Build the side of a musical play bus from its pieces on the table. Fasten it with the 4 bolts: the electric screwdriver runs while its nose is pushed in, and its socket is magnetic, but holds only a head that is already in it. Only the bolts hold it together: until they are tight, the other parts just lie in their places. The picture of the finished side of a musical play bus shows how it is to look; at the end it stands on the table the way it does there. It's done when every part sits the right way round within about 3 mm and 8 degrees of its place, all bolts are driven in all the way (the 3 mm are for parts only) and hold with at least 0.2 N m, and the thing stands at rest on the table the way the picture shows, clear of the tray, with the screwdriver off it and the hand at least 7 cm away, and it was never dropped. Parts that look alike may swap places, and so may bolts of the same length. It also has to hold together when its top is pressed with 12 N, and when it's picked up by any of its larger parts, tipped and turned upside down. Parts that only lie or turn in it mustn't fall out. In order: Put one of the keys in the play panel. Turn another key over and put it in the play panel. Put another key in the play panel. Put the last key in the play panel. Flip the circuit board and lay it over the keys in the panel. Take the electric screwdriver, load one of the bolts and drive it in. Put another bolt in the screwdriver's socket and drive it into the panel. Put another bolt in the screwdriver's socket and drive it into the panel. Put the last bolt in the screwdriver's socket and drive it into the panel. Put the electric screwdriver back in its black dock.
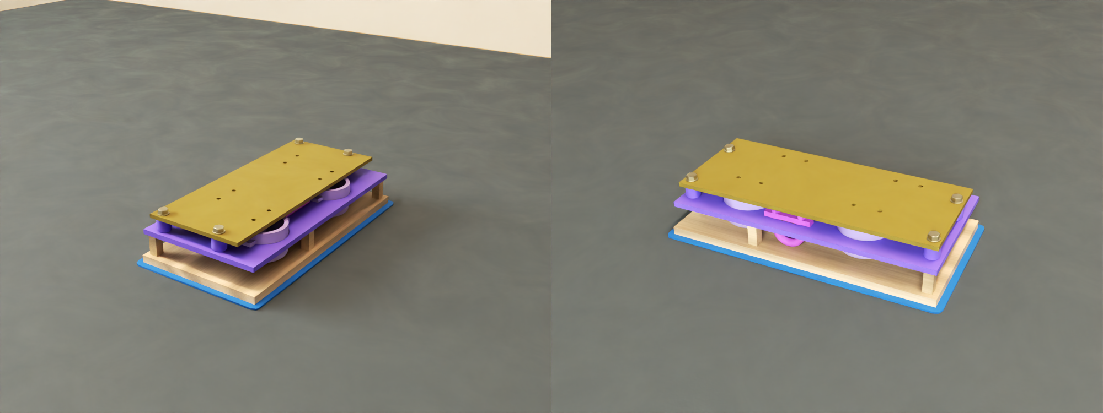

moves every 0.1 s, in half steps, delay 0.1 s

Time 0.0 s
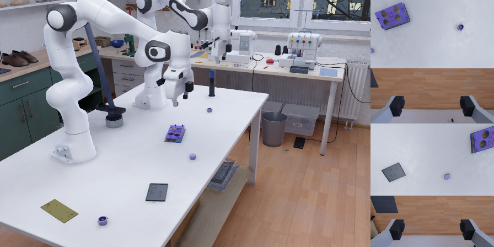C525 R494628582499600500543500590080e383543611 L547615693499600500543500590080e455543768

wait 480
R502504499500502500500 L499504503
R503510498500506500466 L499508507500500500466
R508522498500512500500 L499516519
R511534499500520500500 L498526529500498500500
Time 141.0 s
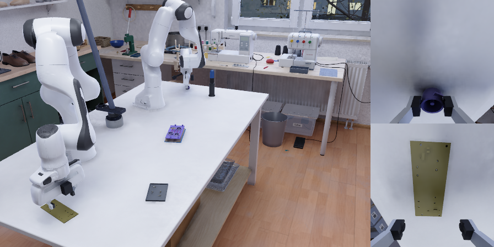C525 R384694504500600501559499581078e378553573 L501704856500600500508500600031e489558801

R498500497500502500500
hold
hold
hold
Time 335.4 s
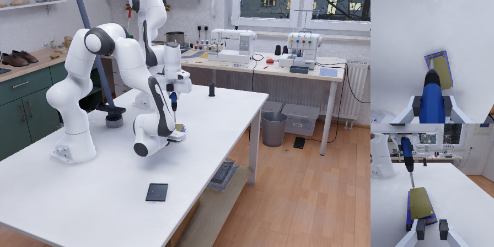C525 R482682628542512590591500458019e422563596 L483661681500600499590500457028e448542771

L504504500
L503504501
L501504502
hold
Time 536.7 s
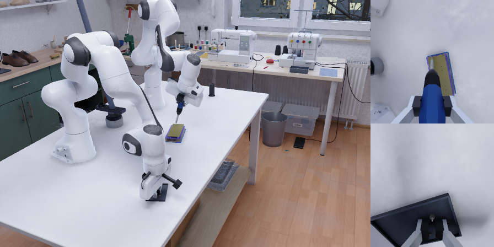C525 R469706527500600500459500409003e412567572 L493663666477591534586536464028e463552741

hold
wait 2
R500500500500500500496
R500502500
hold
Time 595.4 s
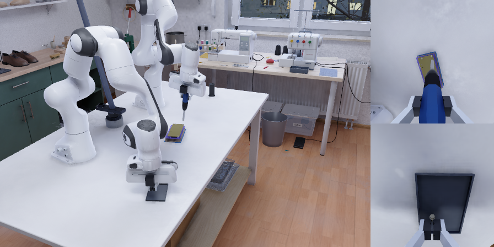C525 R465701532502600505600499494002e415562584 L499655670490599514590515459028e457545756

R533462571530508488500 L475446471483502489500
R537466580533510486500 L477446446490502494500
R538470589538510486500 L479450429
R538472598542510486500 L479456420498500501500
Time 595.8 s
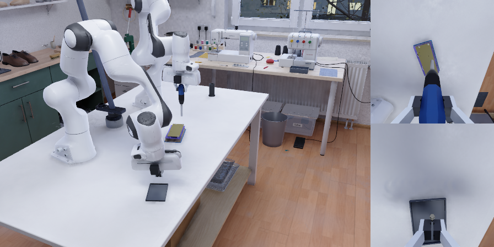C525 R472693546510597523599493487002e409557586 L493644665498600500590501457028e451543765

R534474602544510485500 L475462413
R531474606545510486500 L472470408
R526476605545510486500 L470478409
R521480600543510487500 L472486417
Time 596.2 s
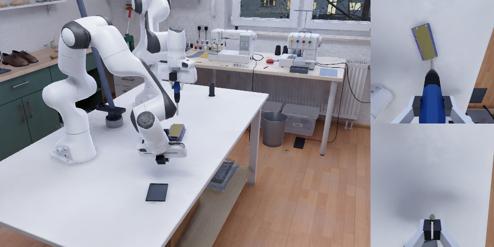C525 R479687567522584549597488477002e406555588 L488636647498600499590502457028e454545755

R517482600544508489500 L475496429
R512484605547508490500 L479508441
R506488606549508489500 L484514454
R500490603546506488500 L488516470
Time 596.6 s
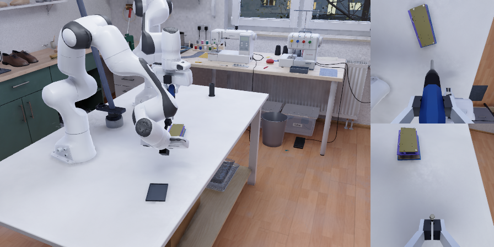C525 R483683589532564570594489467002e406555588 L483635632498600499590502457028e457549744

R493494600547504490500 L496512484
R491496603547504490500 L499512494
R490500597544504492500
R494502588539504492500 L501502502
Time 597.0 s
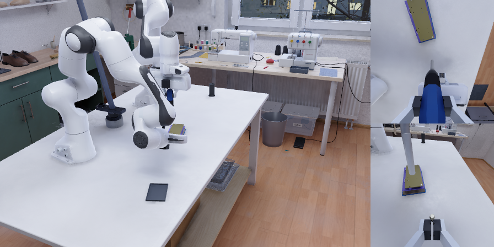C525 R482681610539535585592494460002e409558585 L481639627498600499590501457028e457551740

R497504568531504494500 L501498502499500498500
R497504552521502497500
R500504532512500498500
R502504520
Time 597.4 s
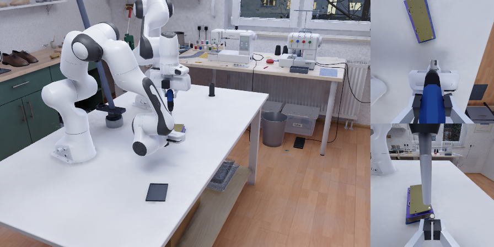C525 R481682625542514589590499457002e415563581 L481639627499600498590500457028e457551740

R503502510
hold
hold
hold
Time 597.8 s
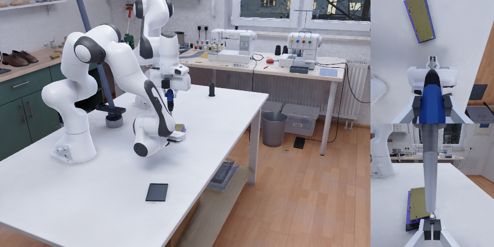C525 R482682628542512590590500457002e416565581 L481639627499600498590501457028e457551740

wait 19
L502502499
L503508501
L503514501
L503516501
L501514502
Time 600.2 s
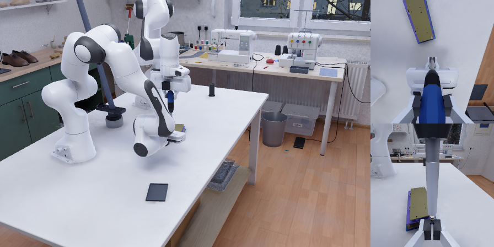C525 R482682628542512590590500457002e416565581 L482641627499600498590500457028e458551740

L501510502
L501506502
L500506500
L500506500
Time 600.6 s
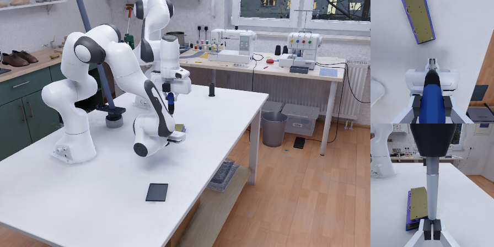C525 R482682628542512590590500457002e416565581 L482643628498600499590501457028e458552739

L500508500
L500508500
L500508500
L500510500
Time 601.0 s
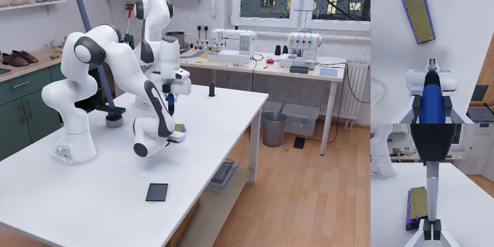C525 R482683628542512590590500457002e416565581 L482644628498600499590501457028e458552739

L500510500
hold
hold
hold
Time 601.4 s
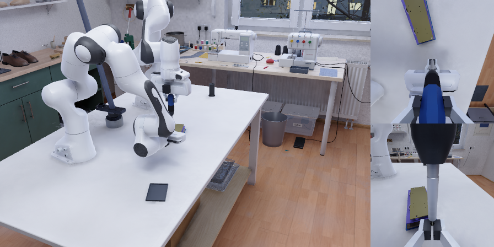C525 R482683628542512590590500457003e416565581 L482645628499600499590501457028e458552738

hold
R500500500500500500500 L500498500500500500500
hold
hold
hold
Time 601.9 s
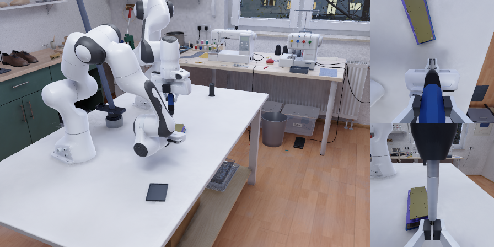C525 R482683628542513590590500457002e416565581 L482644628499600499590501457028e458552738

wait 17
L500500500
L500496500
L500488500
L500480500
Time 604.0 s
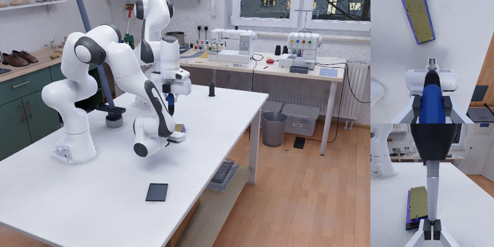C525 R482683628542512590590500457002e416565581 L482644628499600499590501457028e458552739

L500478500
L500484500
L500490500
hold
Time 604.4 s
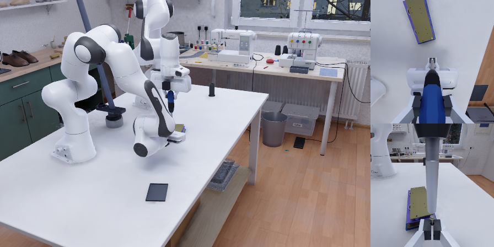C525 R482683628542512590590500457002e416565581 L482641628499600499590501457028e458551740

hold
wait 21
R500500500503500498500
R501498502509500495500
R501500502517500493500
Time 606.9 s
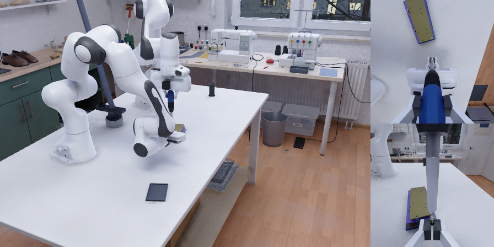C525 R482682628542511590590500457002e416565580 L482640628499600499590501457028e458551740

R503500501520500491500
R500500500522500490500
R501498502522500490500
R500500500518500492500
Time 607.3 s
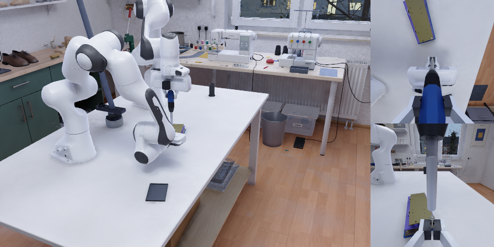C525 R482682628542497590591500458002e419571575 L482640628499600499590501457028e458551740

R500502500515500494500
hold
hold
R500498500
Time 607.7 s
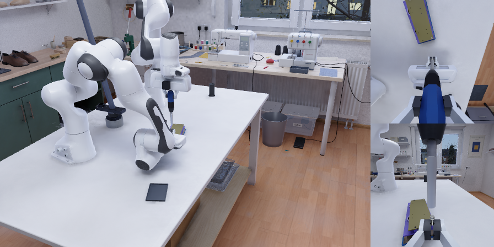C525 R482683629542486590591501458002e421577570 L482640628499600499590501457028e458551740

hold
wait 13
L499504498
L501510497
L499516498
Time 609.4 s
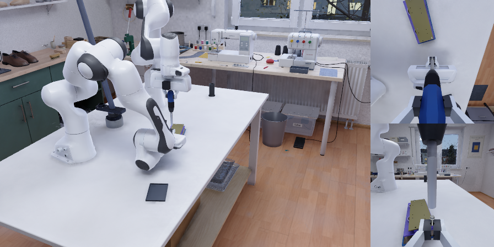C525 R482682629542486590591501457002e421577570 L482641628499600499590501457028e458551740

L499516498
L500512500
L500508500
L500506500
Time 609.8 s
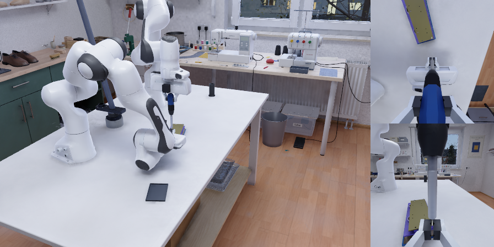C525 R482682629542486590590501457002e421577570 L482644627499600499590501457028e458552738

L500508500
L500510500
L500512500
R501496502 L500512500
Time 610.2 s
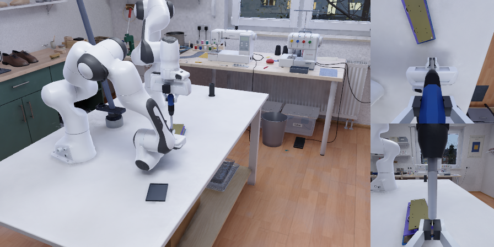C525 R482683628542486590590501457002e421577570 L482645627499600499590501457028e458552738

hold
L501510502
hold
hold
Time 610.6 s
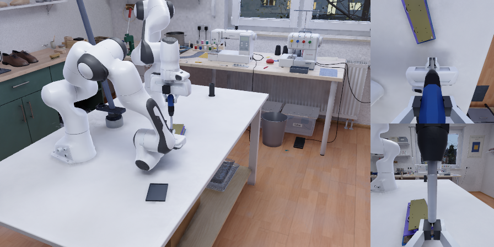C525 R482683628542486590590501457002e421577570 L482645627498600499590501457028e459552738

hold
R500498500
hold
L501506502
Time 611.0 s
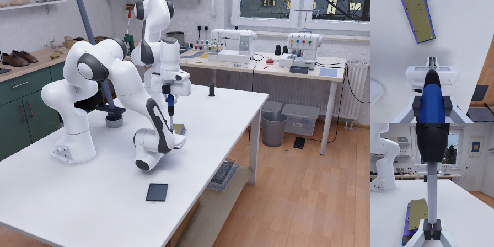C525 R482683629542486590590501457002e421577570 L482645627498600498590501457028e458552738

L500502504
L500500504
L499498503
hold
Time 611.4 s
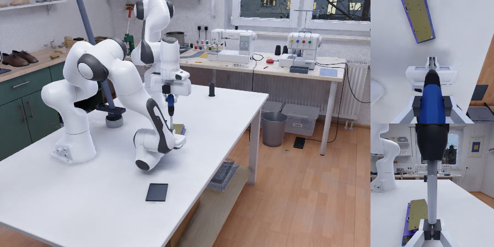C525 R482682629542486590591501457002e421577570 L482645627498600498590501457028e458552738

hold
hold
hold
L501500502
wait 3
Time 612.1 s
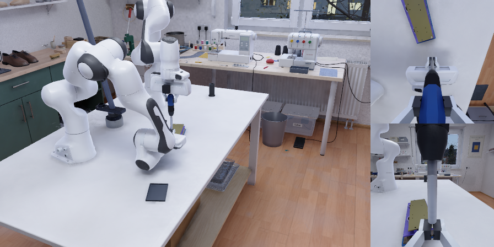C525 R482682629542486590591501457002e421577570 L482645627498600498590501457028e458552738

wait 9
R499500498500500500517
hold
hold
hold
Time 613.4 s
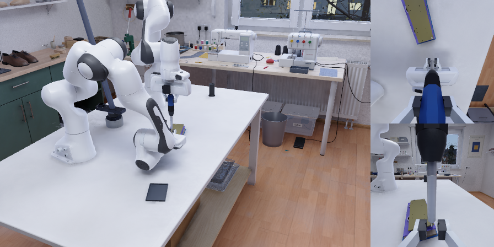C525 R482682628542486590590500457019e421577570 L482645628498600499590501457028e458552738

L501496502
L504496507
L507498517
L507502528
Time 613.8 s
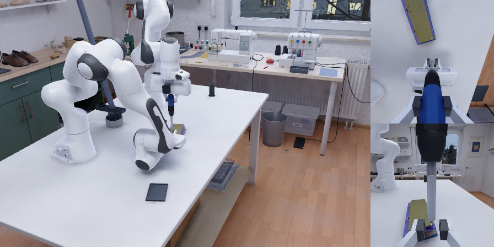C525 R482682628542486590590500457019e421577570 L482645628499600499590501457028e458552739

L500514541
L490530551
L484542554
L482546551
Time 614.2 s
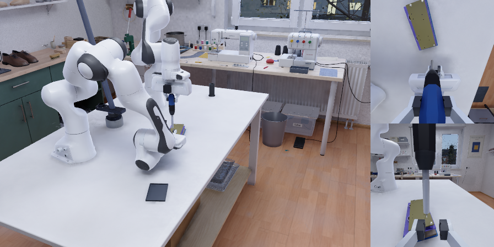C525 R482682628542486590590501457019e421577570 L482648636499600499590501457028e457549744

L486542540
L489536525
L493526513
L498516505
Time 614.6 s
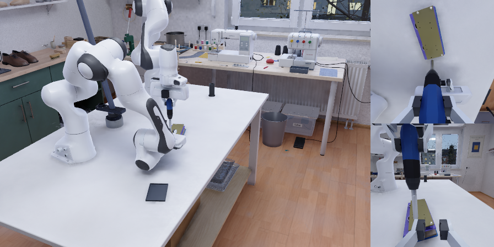C525 R482682628542486590591500457019e421577570 L479657644499600499590500457028e456548746

L501508502
hold
hold
hold
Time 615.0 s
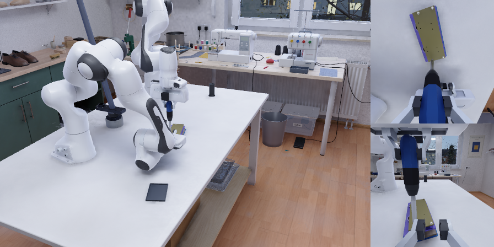C525 R482682628542486590591501457019e421577570 L479660645499600499590501457028e456548745

hold
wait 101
R500500500500500500540
R500500500500500500540
R500500500500500500540
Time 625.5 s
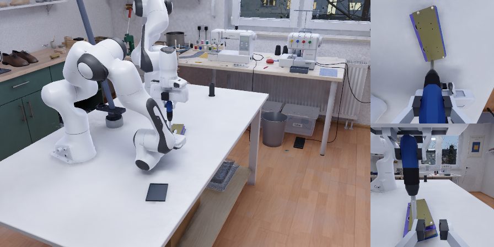C525 R482682628542486590591501457021e421577570 L479660645499600499590501457028e456548745

R500500500500500500540
R500500500500500500529
hold
hold
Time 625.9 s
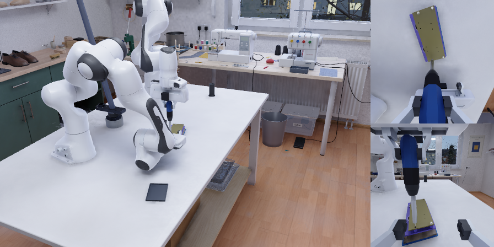C525 R482682628542486590591501457079e421577570 L479660645499600499590501457028e456548745

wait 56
L499500498
L499502498
L500504500
L500506500
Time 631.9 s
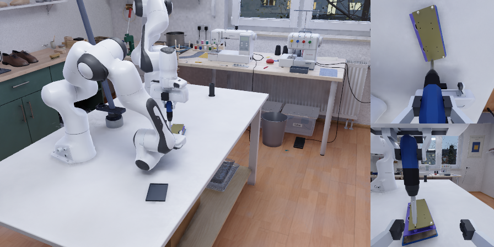C525 R482682628542486590591501457079e421577570 L479660645499600499590501457028e456549745

L500506500
L500504500
L500504500
L500504500
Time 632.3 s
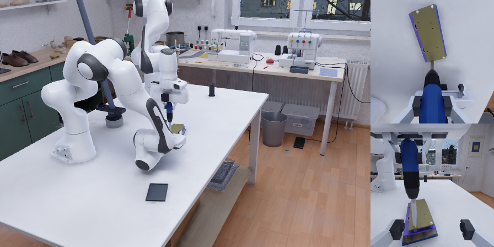C525 R482682628542486590591501457079e421577570 L479662645499600499590501457028e457549744

L500504500
L500502500
L500502500
hold
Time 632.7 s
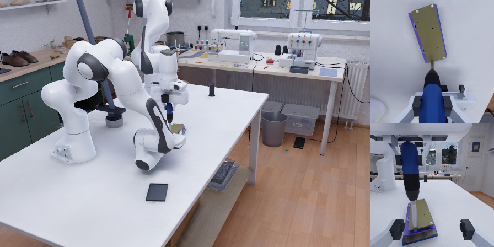C525 R482682628542486590591501457079e421577570 L479662645499600499590501457028e457549744

hold
hold
hold
hold
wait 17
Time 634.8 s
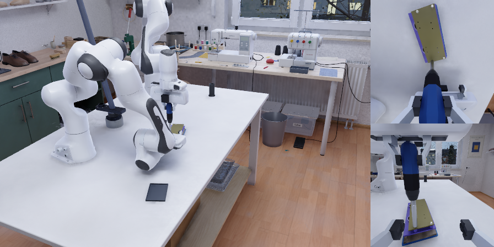C525 R482682628542486590591501457079e421577570 L479662645499600499590501457028e457549744

hold
hold
hold
hold
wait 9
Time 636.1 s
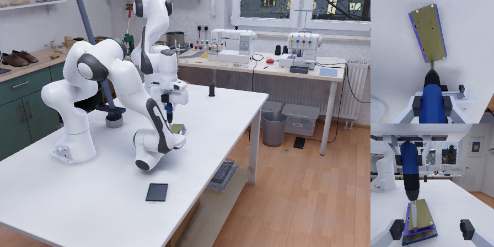C525 R482682628542486590591501457079e421577570 L479662645499600499590501457028e457549744

hold
hold
hold
hold
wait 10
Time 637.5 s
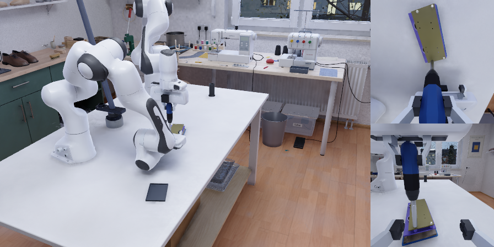C525 R482682628542486590591501457079e421577570 L479662645499600499590501457028e457549744

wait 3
R498500497 L500504500
R494500490 L499506498
R489498476 L499508498
R485492465 L498510501
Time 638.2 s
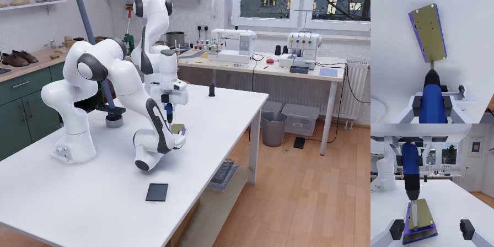C525 R481682628542486590591500458079e421577570 L479663645499600499590501457028e457549744

R480484452
R475478443 L500508500
R469472435
R466468434 L500508500
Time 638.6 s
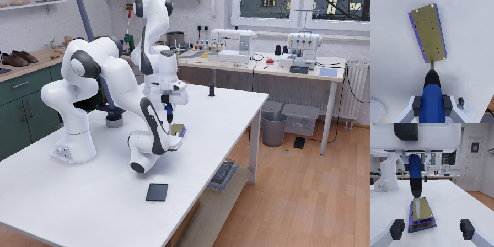C525 R477679618542486589590501457079e416574568 L479663645499600499590501457028e457549743

R470470441
R478476453
R484486468
R490492478 L498508501
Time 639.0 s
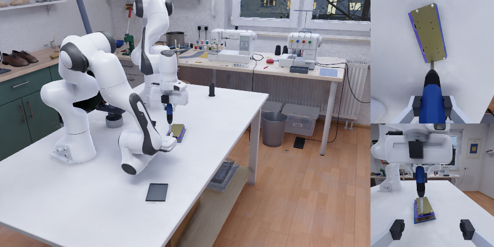C525 R471674606543486589590501457079e409568568 L479663645499600499590501457028e457549743

R495496491
R498498497 L500508500
L500508500
hold
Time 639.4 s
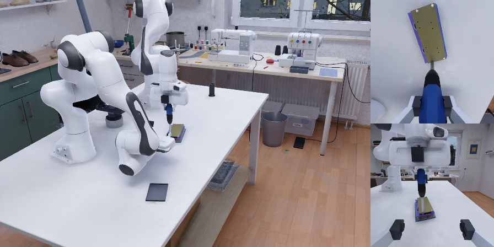C525 R470672603542486590590501457079e408568567 L479663645499600499590501457028e457549743

hold
hold
hold
hold
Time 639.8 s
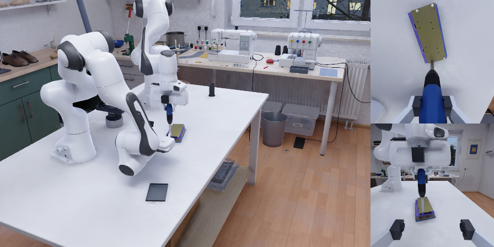C525 R470672603542486590591500457079e408568567 L479664645499600499590501457028e457549743

L500508500
hold
hold
hold
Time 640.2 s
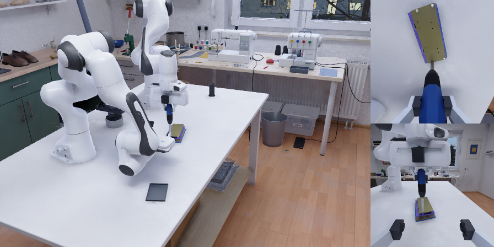C525 R470672603542486590591500457079e408568567 L479664645499600499590501457028e457550743

hold
hold
L500508500
hold
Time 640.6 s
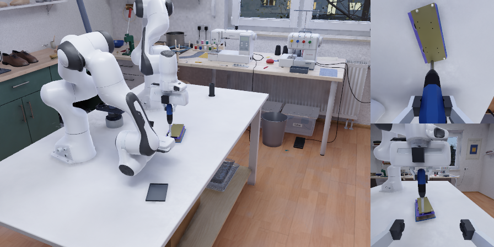C525 R470672603542486590591500457079e408568567 L479664645499600499590501457028e457550743

hold
hold
L498508501
hold
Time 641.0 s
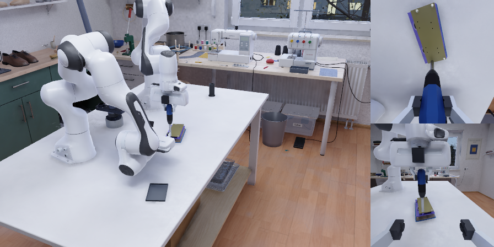C525 R470672603542486590591500457079e408568567 L479664645499600500590501457028e457550743

hold
hold
L500508500
hold
